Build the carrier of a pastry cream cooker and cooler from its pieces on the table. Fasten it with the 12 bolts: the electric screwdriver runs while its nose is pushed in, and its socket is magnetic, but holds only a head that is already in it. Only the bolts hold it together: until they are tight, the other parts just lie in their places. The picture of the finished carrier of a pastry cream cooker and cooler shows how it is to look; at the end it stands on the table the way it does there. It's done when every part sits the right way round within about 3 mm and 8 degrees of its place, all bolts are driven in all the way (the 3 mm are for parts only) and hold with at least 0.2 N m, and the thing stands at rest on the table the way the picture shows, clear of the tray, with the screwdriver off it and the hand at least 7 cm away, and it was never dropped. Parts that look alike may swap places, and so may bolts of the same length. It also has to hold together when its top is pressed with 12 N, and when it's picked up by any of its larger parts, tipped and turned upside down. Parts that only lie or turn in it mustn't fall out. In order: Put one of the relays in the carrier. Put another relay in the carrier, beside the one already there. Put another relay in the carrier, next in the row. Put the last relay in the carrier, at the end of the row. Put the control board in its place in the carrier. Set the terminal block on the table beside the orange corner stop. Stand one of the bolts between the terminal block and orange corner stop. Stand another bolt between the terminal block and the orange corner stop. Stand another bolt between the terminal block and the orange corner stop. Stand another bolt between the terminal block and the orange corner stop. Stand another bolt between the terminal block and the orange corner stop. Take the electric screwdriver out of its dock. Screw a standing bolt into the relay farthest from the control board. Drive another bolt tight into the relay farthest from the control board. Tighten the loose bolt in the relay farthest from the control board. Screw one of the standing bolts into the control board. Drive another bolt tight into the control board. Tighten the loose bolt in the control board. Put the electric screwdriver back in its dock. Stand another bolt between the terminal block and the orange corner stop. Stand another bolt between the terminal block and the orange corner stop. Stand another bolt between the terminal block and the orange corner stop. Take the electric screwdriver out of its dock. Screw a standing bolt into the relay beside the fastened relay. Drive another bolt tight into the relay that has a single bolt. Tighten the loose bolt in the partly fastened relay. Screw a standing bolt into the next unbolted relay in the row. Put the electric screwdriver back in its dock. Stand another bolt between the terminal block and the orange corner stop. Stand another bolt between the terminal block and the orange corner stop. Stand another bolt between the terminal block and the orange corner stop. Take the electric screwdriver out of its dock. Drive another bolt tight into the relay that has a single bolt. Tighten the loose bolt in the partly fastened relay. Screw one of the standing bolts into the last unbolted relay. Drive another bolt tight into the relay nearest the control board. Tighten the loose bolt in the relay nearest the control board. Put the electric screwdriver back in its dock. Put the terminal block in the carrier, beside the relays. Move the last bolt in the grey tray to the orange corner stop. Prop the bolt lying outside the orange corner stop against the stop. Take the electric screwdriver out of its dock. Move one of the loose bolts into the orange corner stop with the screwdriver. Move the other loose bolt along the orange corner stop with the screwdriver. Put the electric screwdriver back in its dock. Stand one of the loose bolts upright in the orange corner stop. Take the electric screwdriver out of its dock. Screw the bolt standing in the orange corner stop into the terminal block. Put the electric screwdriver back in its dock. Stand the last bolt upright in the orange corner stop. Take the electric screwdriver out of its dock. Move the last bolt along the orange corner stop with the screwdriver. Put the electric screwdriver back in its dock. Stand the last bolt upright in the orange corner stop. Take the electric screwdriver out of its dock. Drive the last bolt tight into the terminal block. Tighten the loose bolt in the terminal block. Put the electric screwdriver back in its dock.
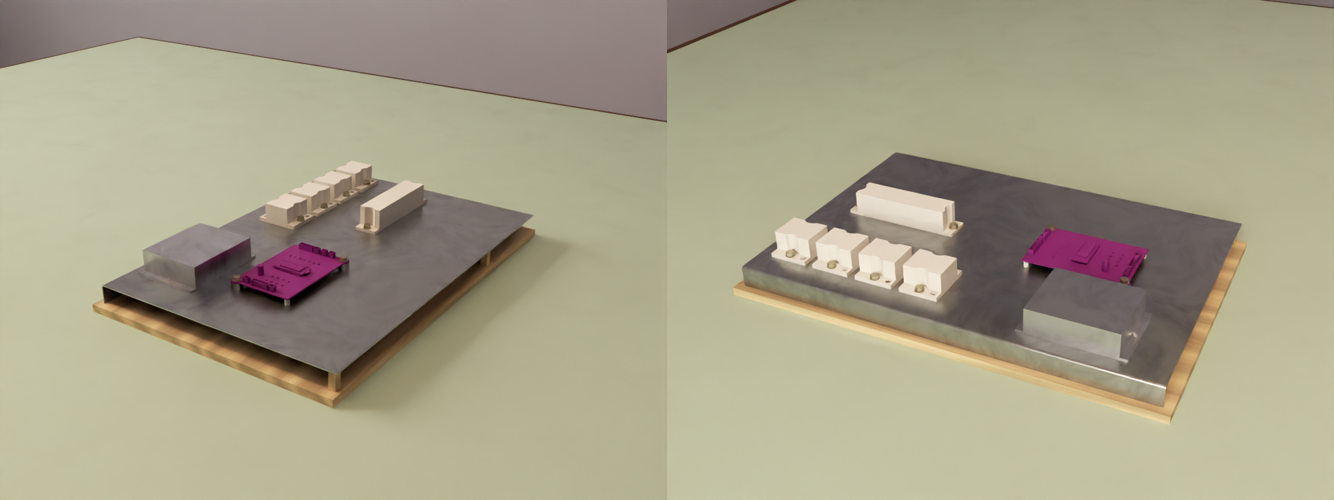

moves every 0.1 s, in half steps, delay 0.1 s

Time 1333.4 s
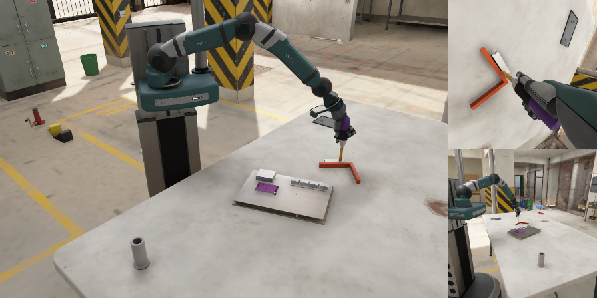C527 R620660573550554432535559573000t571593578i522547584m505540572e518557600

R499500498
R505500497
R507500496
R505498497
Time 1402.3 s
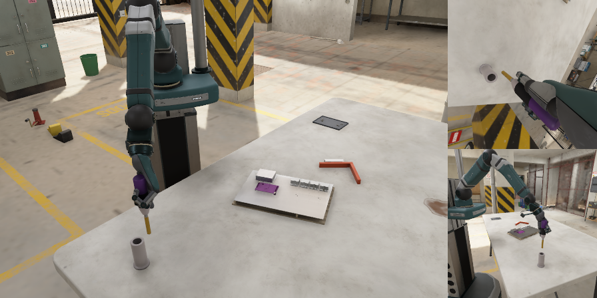C527 R433638446442554439578558478000t571593578i522546584m505540572e440531548

R473512499
R490506501
hold
hold
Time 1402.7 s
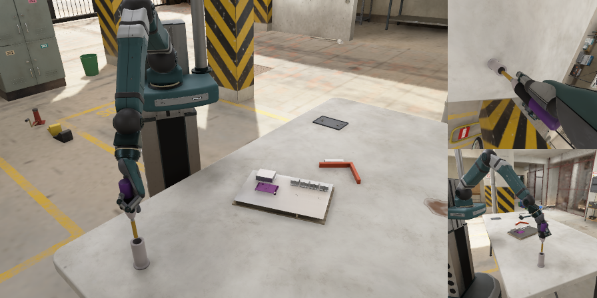C527 R425640445440554441577558474000t571593578i522546584m505540572e437533546

hold
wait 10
R504502501
R505506503501500498500
R505508503
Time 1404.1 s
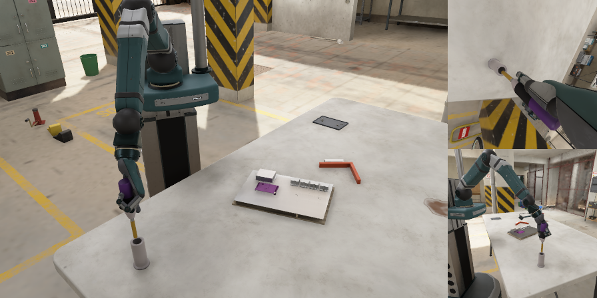C527 R425640446440554441577558474000t571593578i522546584m505540572e437533546

R504510501
R504510501
R502510501
R502510501
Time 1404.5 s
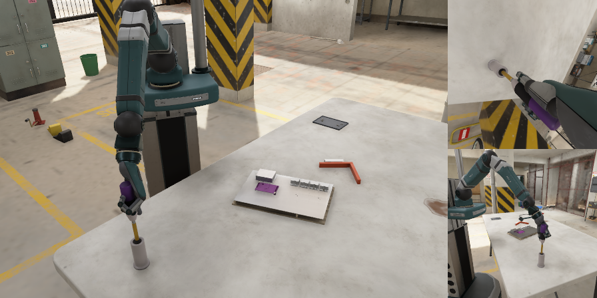C527 R426642446440554442577558474000t571593578i522546584m505540572e437534545

R502508501
R502506500
hold
R502500501
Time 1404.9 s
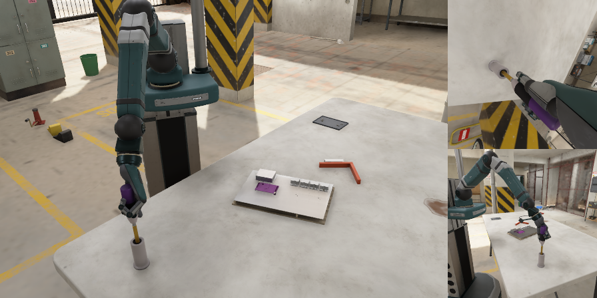C527 R426645446440554442577558474000t571593578i522546584m505540572e437536544

hold
hold
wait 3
R502504501
R502514501
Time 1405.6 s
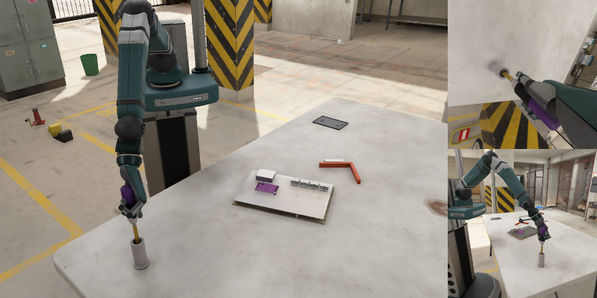C527 R426645446440554442577558474000t571593578i522546584m505540572e437536544

R502526500
R504532499
R504532499
R504532501
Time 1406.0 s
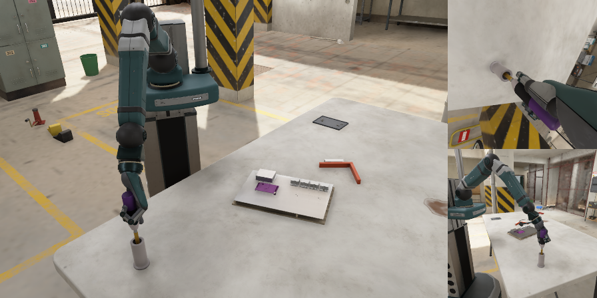C527 R426651446440554442577558474000t571593578i522546584m505540572e437539542

R502530501
R502528501
R502520501
R504510501
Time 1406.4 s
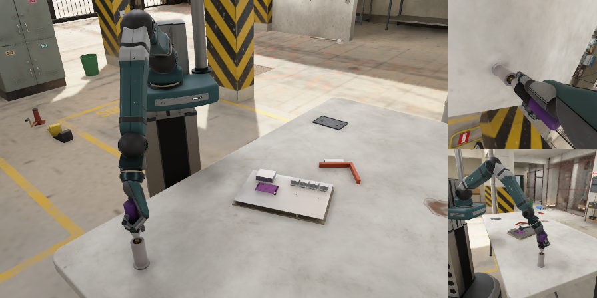C527 R426658446440554442577558474000t571593578i522546584m505540572e437543539

hold
hold
R502498501
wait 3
R502502501
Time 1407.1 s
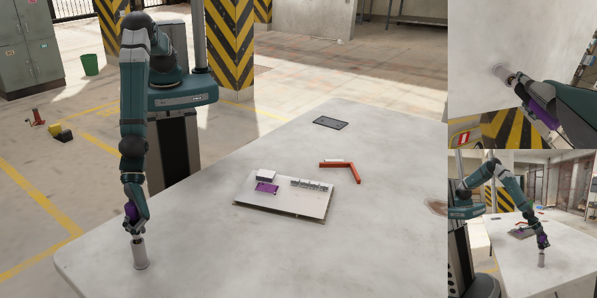C527 R426658446440554442577558474000t571593578i522546584m505540572e437544539

R502506501
R502508500
R502510500
R502510501
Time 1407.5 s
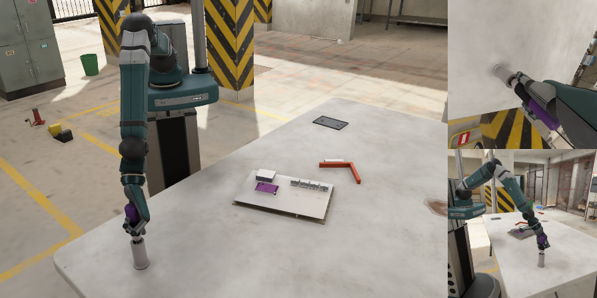C527 R426660446440554442577558474000t571593578i522546584m505540572e437545538

R500508502
R500508502
R502508501
R502512501
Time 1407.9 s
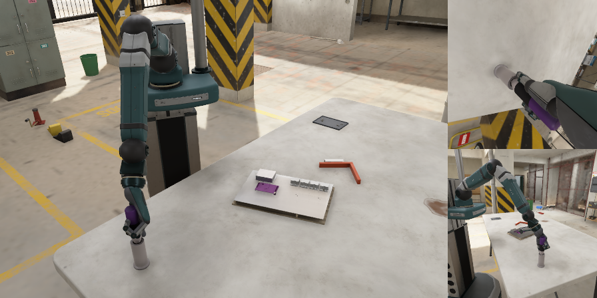C527 R426662446440554442577558474000t571593578i522546584m505540572e437546537

R500516500
R500510502
R500498500
R499498502m500502493
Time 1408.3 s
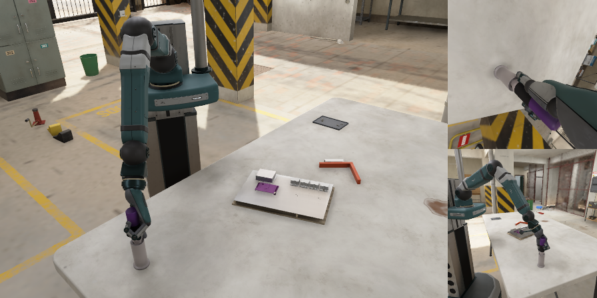C527 R426663446440555442577558475000t571593578i522545584m505540572e437548537

R499498502
hold
hold
hold
hold
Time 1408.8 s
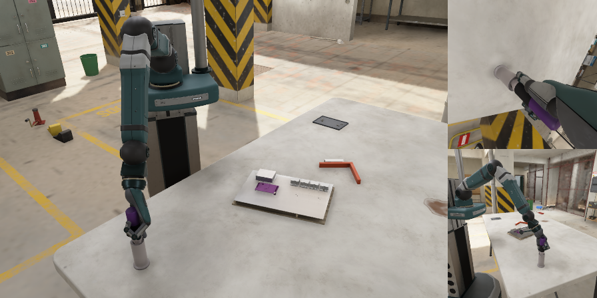C527 R426663446440554442577558474000t571593577i522545584m505540572e437547537

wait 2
R500500500500500500500i500499494m500502494
Rt504492507i500503507m500502499
Rt512460524i500526529m500511523
Rt498423537i500565530m500544542
Rt467394536i500574518m502579536
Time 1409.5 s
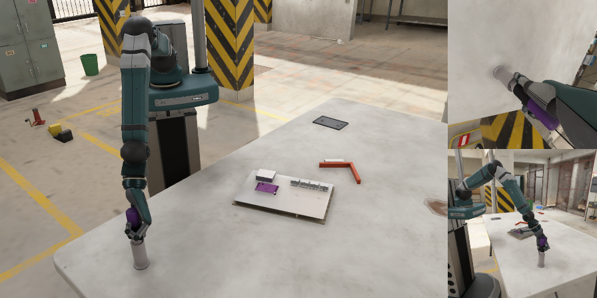C527 R427662446440555442578558474000t578581586i521556603m502544584e437547537

R493506498t435403513i501555499m504577516
Rt446438496i499523493m499552496
Rt467469488i499513493m498520493
Rt490487491m497509496
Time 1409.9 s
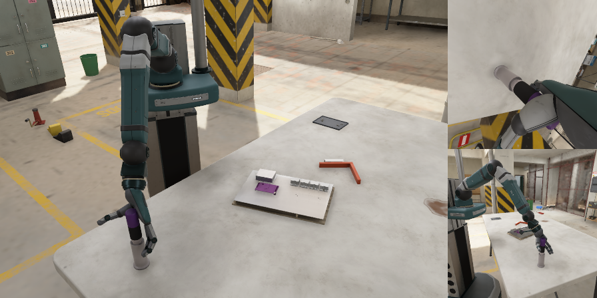C527 R426663446440554442577558474096t521468611i522624610m506626610e437547537

Rt495496497
Rt497498497
Rt499499496
R503496503
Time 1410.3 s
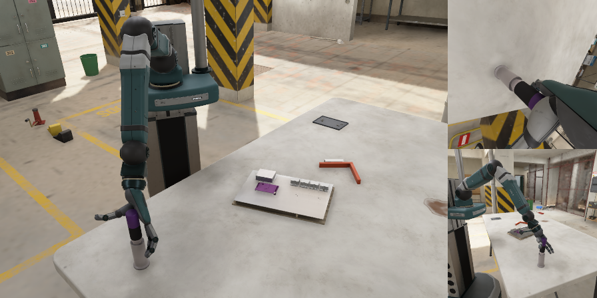C527 R426663446440554442577558474096t516464608i521630607m504631608e437547537

R511490510t498500498
R516486515500498500500
R517486516500496500500t498501501
R519482520500496500500t500500501
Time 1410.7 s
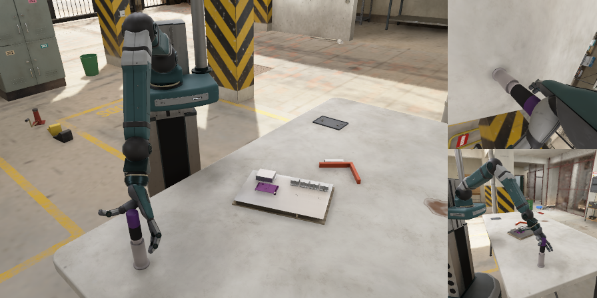C527 R429661449441554441578558475096t514464605i521630607m504631608e439544539

R528472528500494500500
R535464534500494500500
R536464536500492500500
R534466537500492500500
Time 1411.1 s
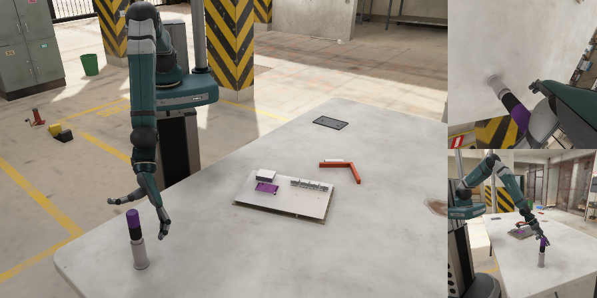C527 R436654456444554438579558479096t515464606i521630607m504631608e442536544

R534466537500494500500
R533470533502494500500
R527478524502494500500
R516486515
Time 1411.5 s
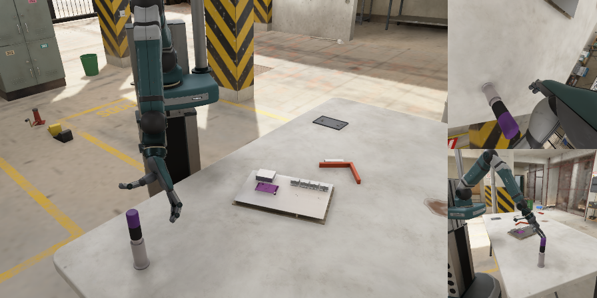C527 R443647462447554435580558483096t515464606i521630607m504631608e445529550

R506494507
hold
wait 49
R502500500
R522502507500498498500
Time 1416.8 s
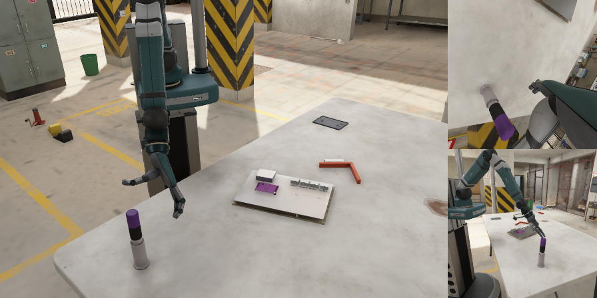C527 R444647463447555435580558483096t515464606i521630607m504631608e445528551

R548504517499498494500
R573504527499498490500
R587506534501498487500
R594506538501496487500
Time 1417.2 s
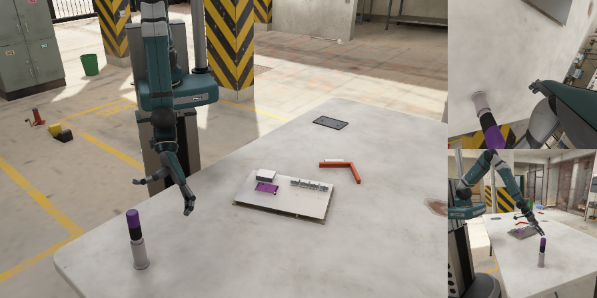C527 R456648467451557434583553484096t515464606i521630607m504631608e451527553

R598506543501496487500
R596504544501496487500
R592506545501496487500
R591508551503494487500
